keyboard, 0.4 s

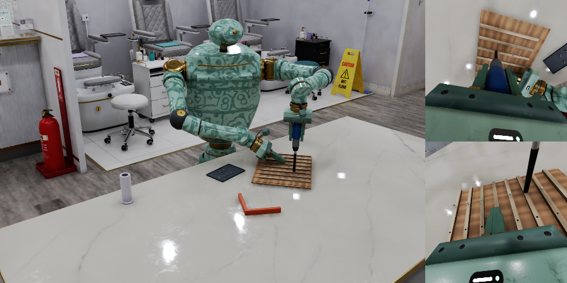R 308 784 1707, 86 48 -20, -22 -1 -98, 0. L 343 643 1620, 1 100 -1, -97 1 22, 34. Base. Camera 816, 0 38 93, 100 0 0

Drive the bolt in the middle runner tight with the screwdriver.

L> d6 r14 w26 x34
